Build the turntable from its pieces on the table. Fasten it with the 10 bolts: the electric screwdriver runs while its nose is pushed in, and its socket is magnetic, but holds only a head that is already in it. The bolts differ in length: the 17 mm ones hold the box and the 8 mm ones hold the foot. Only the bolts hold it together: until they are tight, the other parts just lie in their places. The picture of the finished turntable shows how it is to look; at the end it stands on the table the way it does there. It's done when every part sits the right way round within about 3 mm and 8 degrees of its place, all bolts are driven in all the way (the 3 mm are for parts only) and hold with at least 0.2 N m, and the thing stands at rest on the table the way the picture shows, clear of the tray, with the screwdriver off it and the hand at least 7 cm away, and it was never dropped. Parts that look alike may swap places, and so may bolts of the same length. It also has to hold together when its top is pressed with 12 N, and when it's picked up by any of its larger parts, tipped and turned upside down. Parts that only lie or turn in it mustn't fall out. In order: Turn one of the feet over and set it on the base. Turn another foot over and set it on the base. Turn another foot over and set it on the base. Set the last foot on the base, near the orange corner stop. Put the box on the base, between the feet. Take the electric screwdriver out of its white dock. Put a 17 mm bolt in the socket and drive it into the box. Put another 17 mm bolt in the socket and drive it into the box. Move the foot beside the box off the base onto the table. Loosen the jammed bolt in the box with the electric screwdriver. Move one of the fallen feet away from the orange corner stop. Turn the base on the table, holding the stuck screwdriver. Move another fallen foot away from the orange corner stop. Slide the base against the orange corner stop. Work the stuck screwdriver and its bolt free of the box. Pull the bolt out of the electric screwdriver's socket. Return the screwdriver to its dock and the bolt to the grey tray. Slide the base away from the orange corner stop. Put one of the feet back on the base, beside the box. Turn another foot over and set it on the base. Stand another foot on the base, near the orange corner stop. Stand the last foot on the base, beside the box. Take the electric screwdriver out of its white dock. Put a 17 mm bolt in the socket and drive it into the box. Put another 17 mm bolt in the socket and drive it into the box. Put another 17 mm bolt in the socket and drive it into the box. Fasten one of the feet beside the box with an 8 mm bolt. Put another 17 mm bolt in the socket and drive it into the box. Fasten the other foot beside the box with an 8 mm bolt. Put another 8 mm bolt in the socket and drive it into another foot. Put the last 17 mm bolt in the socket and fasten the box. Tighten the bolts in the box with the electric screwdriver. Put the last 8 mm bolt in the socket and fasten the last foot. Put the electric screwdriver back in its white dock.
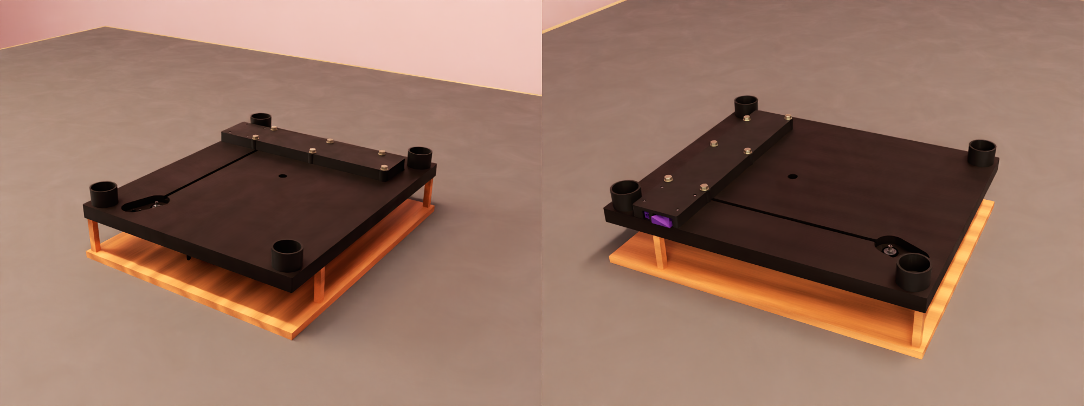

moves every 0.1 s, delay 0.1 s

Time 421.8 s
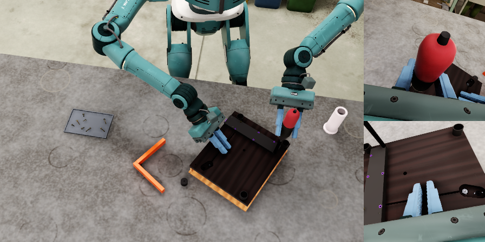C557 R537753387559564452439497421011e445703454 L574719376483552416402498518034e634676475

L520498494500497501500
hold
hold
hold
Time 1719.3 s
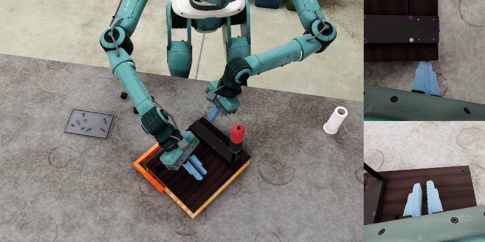C557 R517748363560566454441498420011e451707453 L524758414466592479448500585000e608708463

L490499502500498501500
L492499501
L492499501
hold
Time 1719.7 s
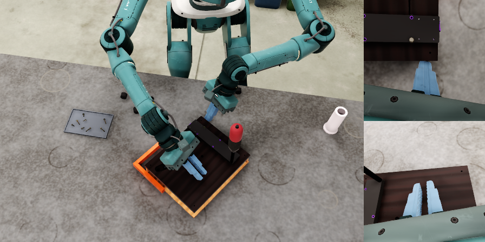C557 R517748363560566454441498420011e451707453 L523758415468592479445500584000e607708462

L500500500500500500500
L500500499
hold
hold
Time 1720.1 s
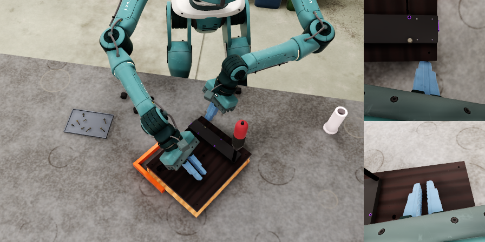C557 R516748363560566454441498420011e451707453 L523758415468592479445500584000e607708462

hold
hold
hold
hold
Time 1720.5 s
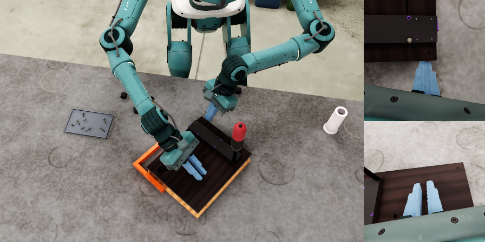C557 R516748363560566454441498420011e451707453 L523758415468592479445500584000e607708462

hold
hold
hold
hold
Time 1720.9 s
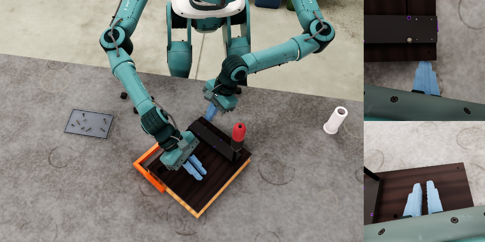C557 R516748363560566454441498420011e451707453 L523758415468592479445500584000e607708462

hold
R502501499
R506502497
R510502495
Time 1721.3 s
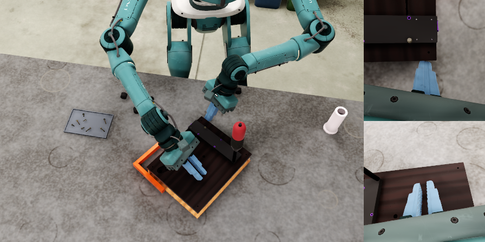C557 R517749363560566454441498420011e453707453 L523758415468592479445500584000e607708462

R511502494
R511503494500500501500
R511503495
R509504496
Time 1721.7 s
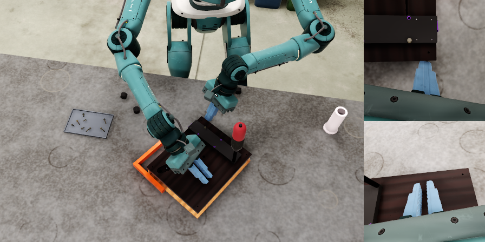C557 R521750360560566455441498420011e458707451 L523758415468592479445500584000e607708462

R505505497
R502506498
R501506499
R500506500
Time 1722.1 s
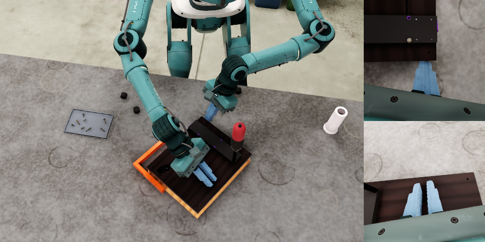C557 R524752359559566455441498419011e463708451 L523758415468592479445500584000e607708462

R499507500
R499506500
hold
R499506501501500501500
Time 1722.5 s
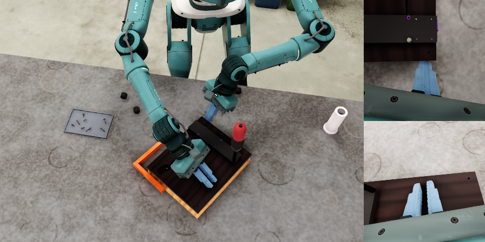C557 R524753359560566454441498420011e463709451 L523758415468592479445500584000e607708462

hold
hold
hold
hold
